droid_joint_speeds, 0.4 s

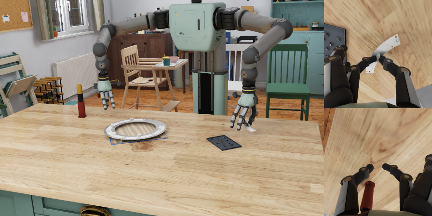R joints 79 47 -97 84 -74 -6 71, 552 -317 65, 0 0 -100, 56 83 0, 20, tips 0 -20 145, 23 102 129, 0 18 146, -23 101 131. L joints 73 72 -93 88 -72 -5 82, 461 499 65, -2 0 -100, -91 41 2, 3, tips 0 11 145, 23 -77 145, 0 -10 146, -23 -78 145. Torso joints 758. Base. Camera 1987 1095 622, -78 -56 -28, -57 82 -4

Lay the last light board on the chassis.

[0.01, 0.00, 0.00, 0.01, -0.01, 0.00, 0.01, 0.84, 0.000, 0.000, 0.000, 0.000, 0.000, 0.000, 0.000, 0.000, 0.000, 0.000, 0.000, 0.000, 0.15, -0.36, -0.15, 0.26, -0.07, -0.09, -0.54, 1.00, 0.000, 0.000, 0.000, 0.000, 0.000, 0.000, 0.000, 0.000, 0.000, 0.000, 0.000, 0.000, -0.004, 0.000, 0.000, 0.000]
